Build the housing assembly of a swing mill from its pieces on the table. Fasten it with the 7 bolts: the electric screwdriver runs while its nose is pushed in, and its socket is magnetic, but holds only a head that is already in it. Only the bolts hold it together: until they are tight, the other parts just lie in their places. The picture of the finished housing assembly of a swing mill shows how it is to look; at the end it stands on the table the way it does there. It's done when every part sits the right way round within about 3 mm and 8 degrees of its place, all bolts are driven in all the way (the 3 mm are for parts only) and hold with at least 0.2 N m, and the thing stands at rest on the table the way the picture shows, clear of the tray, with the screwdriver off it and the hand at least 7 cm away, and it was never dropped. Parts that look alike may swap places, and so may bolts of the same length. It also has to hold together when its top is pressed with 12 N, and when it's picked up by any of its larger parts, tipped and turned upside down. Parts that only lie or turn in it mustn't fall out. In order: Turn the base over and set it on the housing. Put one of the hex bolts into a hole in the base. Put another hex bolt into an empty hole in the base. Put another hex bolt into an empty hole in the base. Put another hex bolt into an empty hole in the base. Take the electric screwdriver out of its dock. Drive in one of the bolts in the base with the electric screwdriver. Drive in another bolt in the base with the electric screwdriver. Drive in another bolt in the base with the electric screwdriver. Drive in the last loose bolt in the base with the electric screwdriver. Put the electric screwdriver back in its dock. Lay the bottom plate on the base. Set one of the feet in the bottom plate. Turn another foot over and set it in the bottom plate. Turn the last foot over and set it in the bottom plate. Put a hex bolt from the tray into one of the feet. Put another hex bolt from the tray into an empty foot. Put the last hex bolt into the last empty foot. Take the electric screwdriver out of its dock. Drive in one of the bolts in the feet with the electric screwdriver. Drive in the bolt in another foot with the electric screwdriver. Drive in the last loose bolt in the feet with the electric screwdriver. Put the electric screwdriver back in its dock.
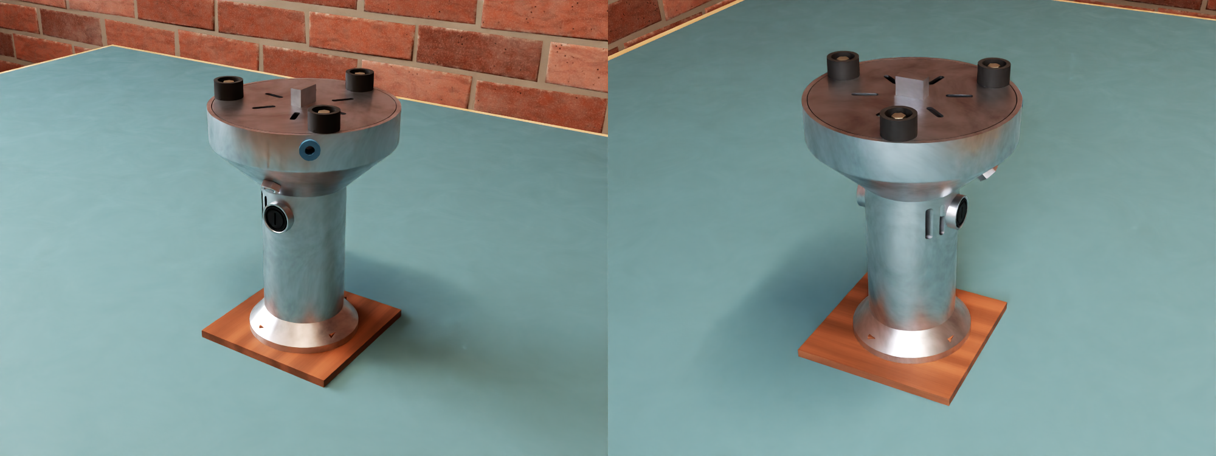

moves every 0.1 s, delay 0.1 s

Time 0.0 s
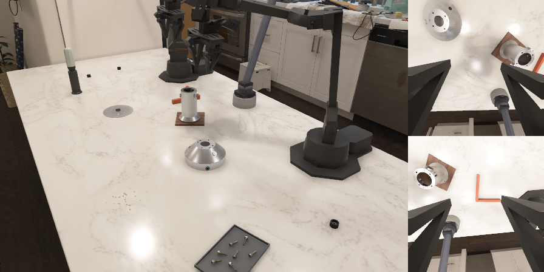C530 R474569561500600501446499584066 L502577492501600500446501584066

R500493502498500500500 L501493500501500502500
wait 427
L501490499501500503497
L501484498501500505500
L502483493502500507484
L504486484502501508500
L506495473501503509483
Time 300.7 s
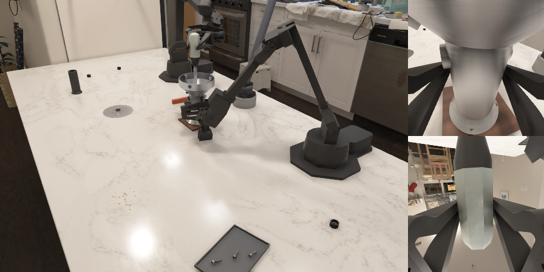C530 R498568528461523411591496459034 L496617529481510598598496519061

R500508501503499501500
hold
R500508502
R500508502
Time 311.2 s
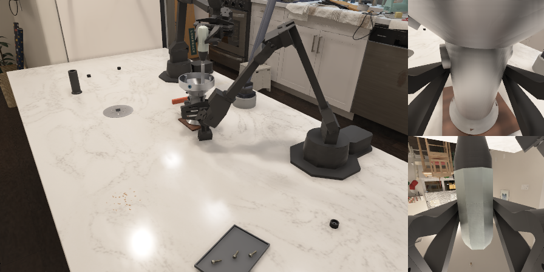C530 R505560522458521412590497457034 L496617529481510598598496519061

hold
hold
hold
hold
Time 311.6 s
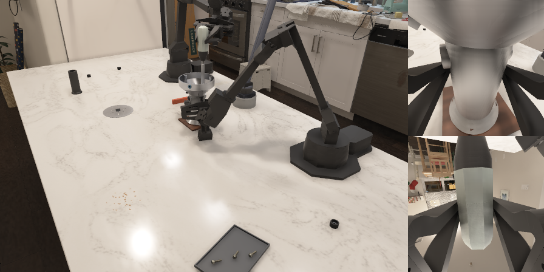C530 R505560522458521412590497457034 L496617529481510598598496519061

hold
hold
hold
R499485502
R498488504498499498500
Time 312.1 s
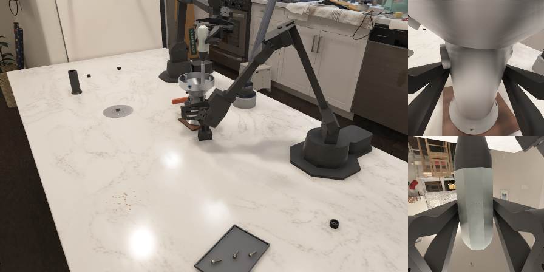C530 R505560522458521412590497457034 L496617529481510598598496519061

R498490506
R498492506499499497500
R498489506499499498500
R498486505
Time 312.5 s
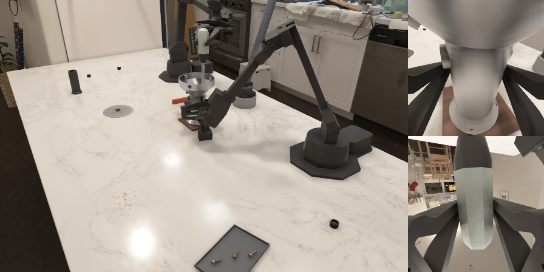C530 R505563523459523412590497457034 L496617529481510598598496519061

R498484504
R498485504496499499500
R498486504
R498486503496499499500
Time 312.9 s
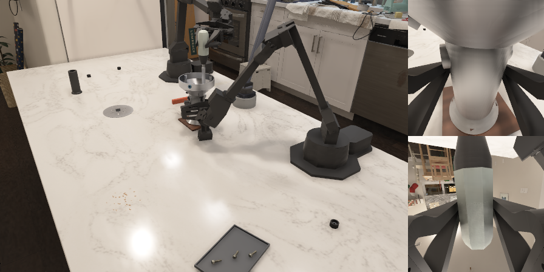C530 R505564523459524412590497457034 L496617529481510598598496519061

R498486503
R498486503498499499500
R498487503498499499500
R498487503
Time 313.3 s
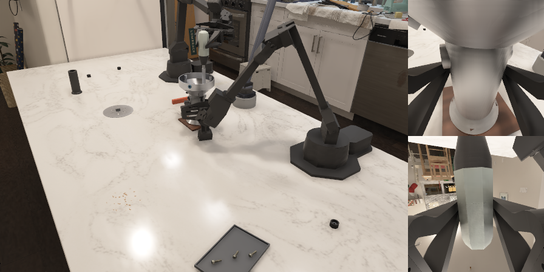C530 R505565523460525412591497458034 L496617529481510598598496519061

hold
R498486503497499499500
hold
R496486503496500499500
R495488504496501499500
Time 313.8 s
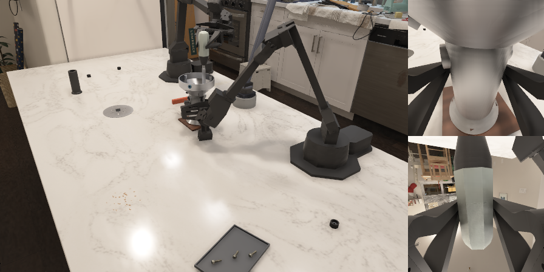C530 R505565523460525412591498458034 L496617529481510598598496519061

R496490504497501499500
R497493504498500500500
R499497504499500500500
R499501503500500500500
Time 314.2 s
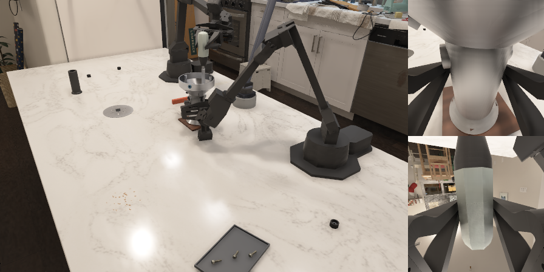C530 R505565523460524412591497458034 L496617529481510598598496519061

R499504503501500500500
R499506503
R500508503502500500500
R500508503
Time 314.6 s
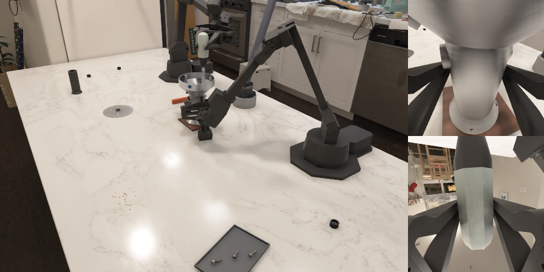C530 R505566523460524412591497458034 L496617529481510598598496519061

R500508502
hold
hold
hold
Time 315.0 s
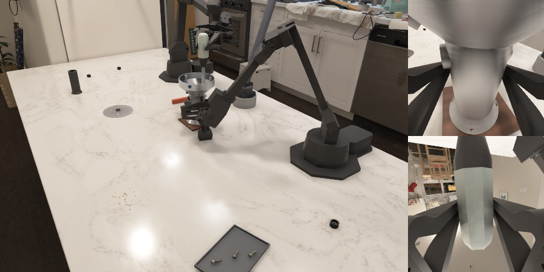C530 R505567523460523412591497458034 L496617529481510598598496519061

hold
hold
hold
hold
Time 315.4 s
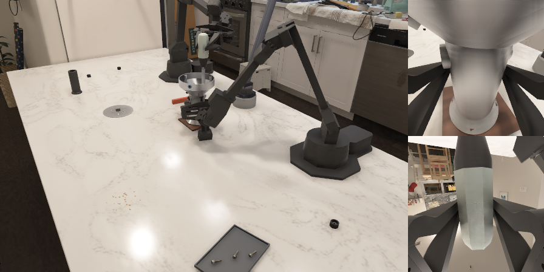C530 R505567523460523412591497458034 L496617529481510598598496519061

hold
hold
hold
hold
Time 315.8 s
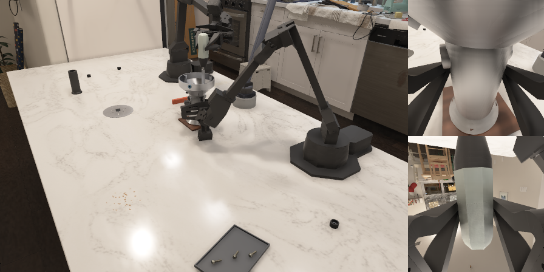C530 R505567523460523412591497458034 L496617529481510598598496519061

hold
hold
hold
hold
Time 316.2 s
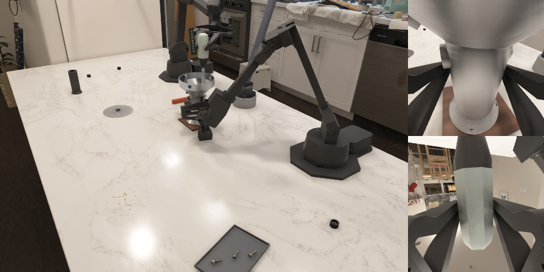C530 R505567523460523412591497458034 L496617529481510598598496519061

hold
hold
hold
hold
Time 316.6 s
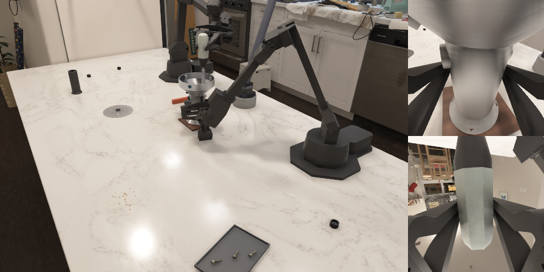C530 R505567523460523412591497458034 L496617529481510598598496519061

hold
hold
hold
hold
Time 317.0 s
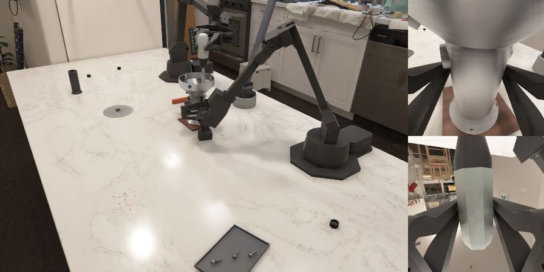C530 R505567523460523412591497458034 L496617529481510598598496519061

hold
hold
hold
hold
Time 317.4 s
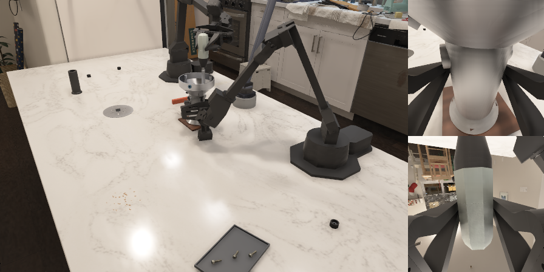C530 R505567523460524412591497458034 L496617529481510598598496519061

hold
hold
hold
hold
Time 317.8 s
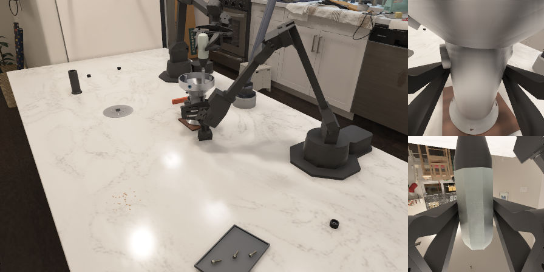C530 R505567523460524412590497458034 L496617529481510598598496519061

hold
hold
hold
hold
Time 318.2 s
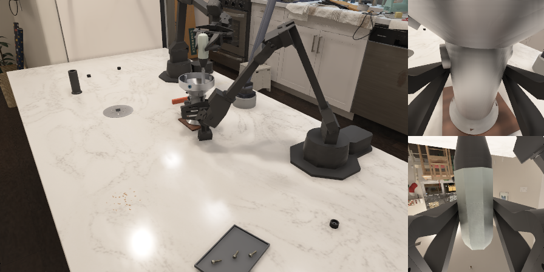C530 R505567523459524412590497458034 L496617529481510598598496519061

R500507502
R500508502
R500509502
hold
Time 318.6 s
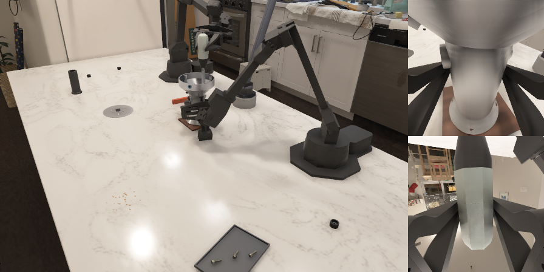C530 R505567523459524412590496457034 L496617529481510598598496519061

R500508502503499501500
R501508501
hold
R501507501503499501500
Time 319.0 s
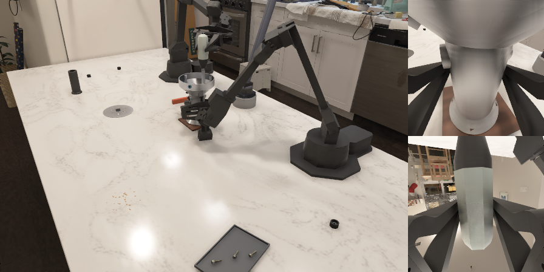C530 R505568523460524412591496458034 L496617529481510598598496519061

hold
R500508502
R500508502
hold
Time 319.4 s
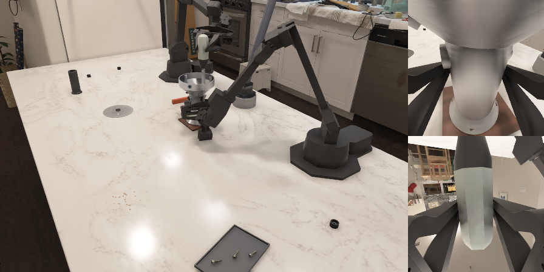C530 R505568523460524411591497458034 L496617529481510598598496519061

hold
hold
hold
hold
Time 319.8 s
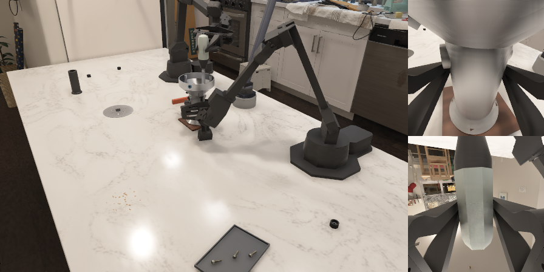C530 R505568523460524411591497458034 L496617529481510598598496519061

R500508502
hold
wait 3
R500509502
hold
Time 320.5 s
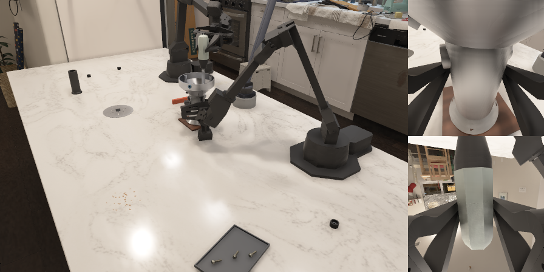C530 R505568523460524411591497458034 L496617529481510598598496519061

hold
hold
hold
hold
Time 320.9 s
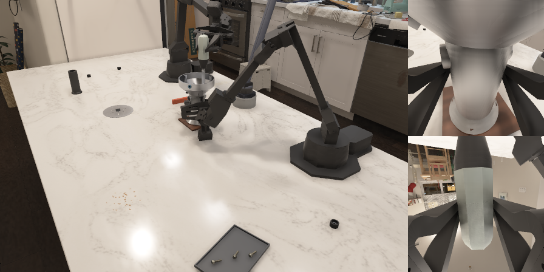C530 R505568523460524411591497459034 L496617529481510598598496519061

hold
R499509502
R499510502
hold
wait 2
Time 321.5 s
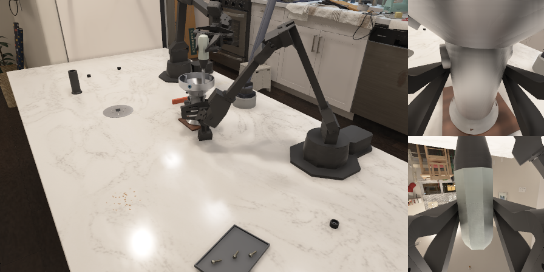C530 R505568523460523411591497459034 L496617529481510598598496519061

hold
hold
hold
hold
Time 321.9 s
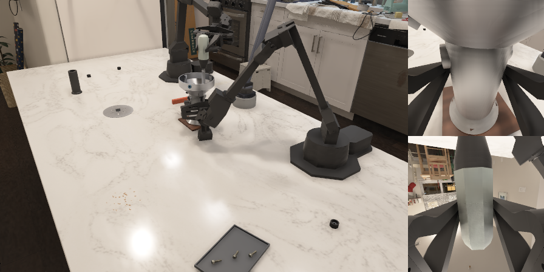C530 R505568523460523411591497459034 L496617529481510598598496519061

R499511502
hold
hold
hold
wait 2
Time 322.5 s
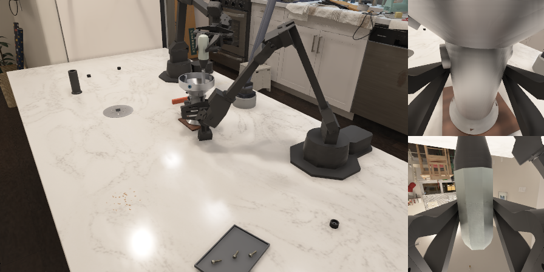C530 R505568523460523411591497459034 L496617529481510598598496519061

hold
hold
hold
hold
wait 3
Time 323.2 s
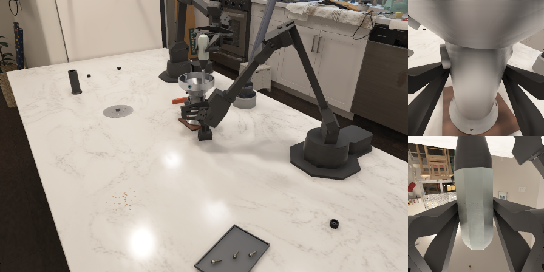C530 R505568523460523411591497459034 L496617529481510598598496519061

hold
hold
hold
hold
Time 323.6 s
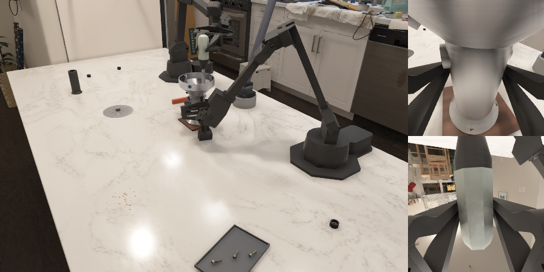C530 R505568523460523411591497459034 L496617529481510598598496519061

R499511502503500500500
hold
hold
hold
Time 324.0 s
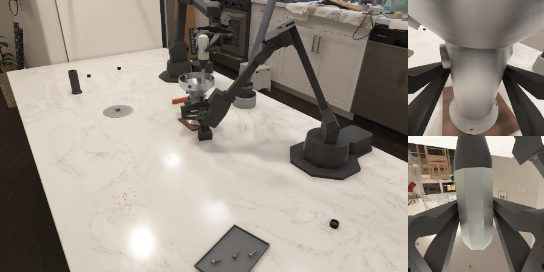C530 R505568523460523411591497459034 L496617529481510598598496519061

R499511501
hold
hold
hold
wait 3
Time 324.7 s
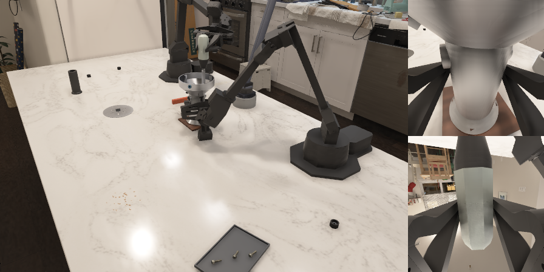C530 R505568523461523411591497459034 L496617529481510598598496519061

hold
hold
hold
hold
hold
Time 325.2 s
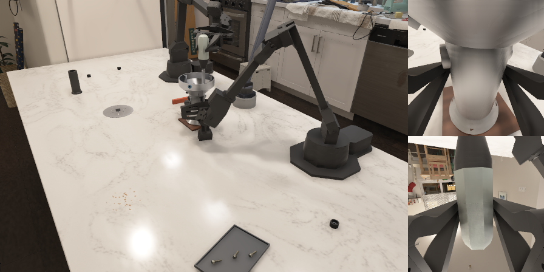C530 R505568523461523411591497459034 L496617529481510598598496519061

hold
hold
hold
hold
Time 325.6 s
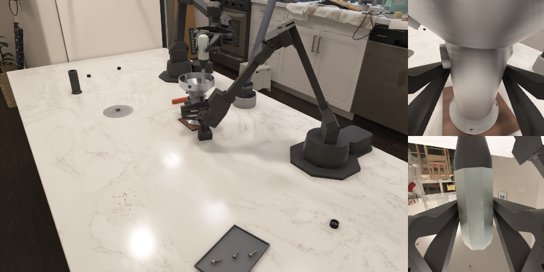C530 R505568523461523411591497459034 L496617529481510598598496519061

hold
hold
hold
hold
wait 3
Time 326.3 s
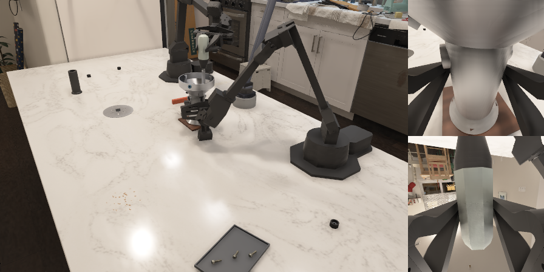C530 R505568523461523411591497459034 L496617529481510598598496519061

hold
hold
R499510501
R498493503500500499500
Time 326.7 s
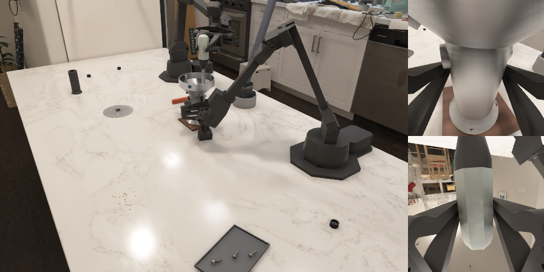C530 R505568523461523411591497459034 L496617529481510598598496519061

R496470505495500498500
R496460506494500497500
R496458506
R497458505494500498500
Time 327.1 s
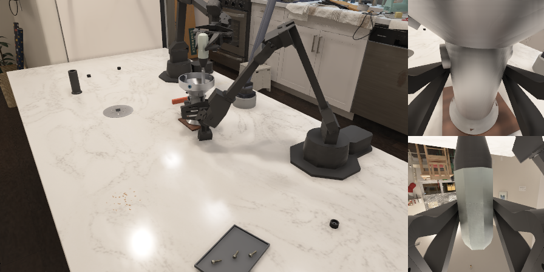C530 R505567524460523411591496458034 L496617529481510598598496519061

R498457506
R497459506
R497461506
R496458506
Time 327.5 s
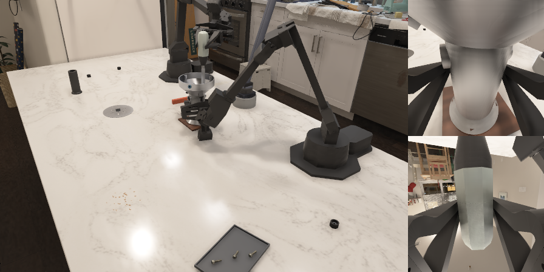C530 R505565523460523411591497459034 L496617529481510598598496519061

R494454505
R492455499494501498500
R488461490494501499500
R484468482494502500500
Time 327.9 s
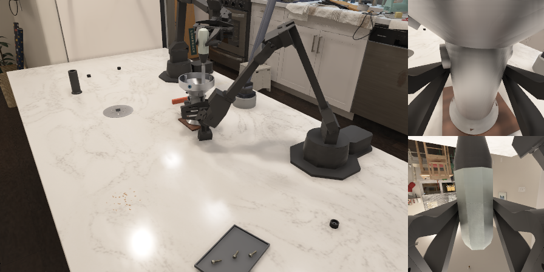C530 R505561523461523411591497459034 L496617529481510598598496519061

R481479476
R484488478496501501500
R488491485
R493489492
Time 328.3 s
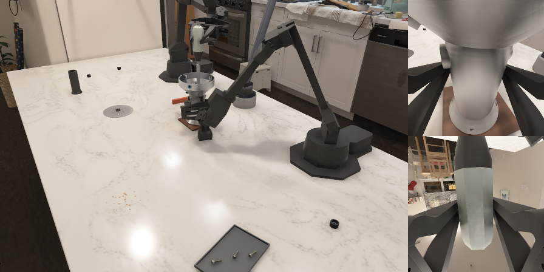C530 R500560516459521412590497457034 L496617529481510598598496519061

hold
hold
hold
hold
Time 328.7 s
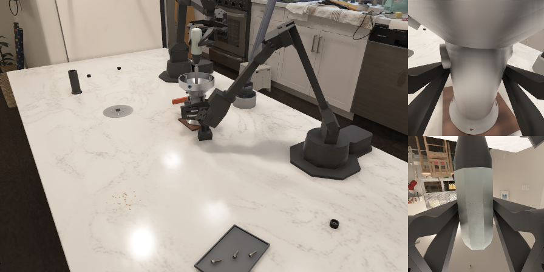C530 R499561515459521412590498457034 L496617529481510598598496519061

hold
hold
hold
hold
hold
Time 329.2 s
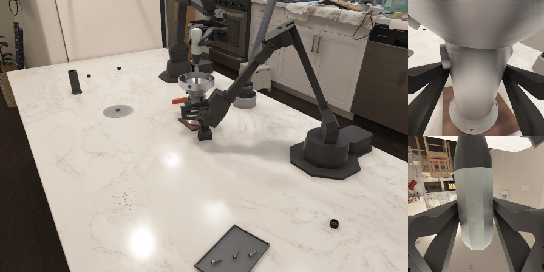C530 R499561515459521412590498457034 L496617529481510598598496519061

hold
hold
hold
hold
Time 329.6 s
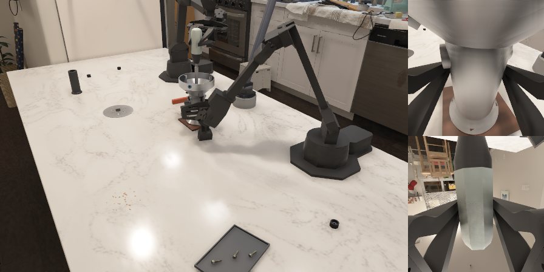C530 R499561515459521412590498457034 L496617529481510598598496519061

hold
hold
hold
hold
hold
